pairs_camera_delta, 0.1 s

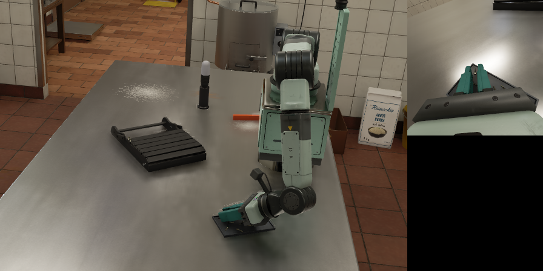R 61 215 1559, -78 25 57, 48 -35 81, 15. Camera 874, 6 -90 -42

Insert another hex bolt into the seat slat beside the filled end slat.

position x=-4 y=+1 z=+1 grip=+2
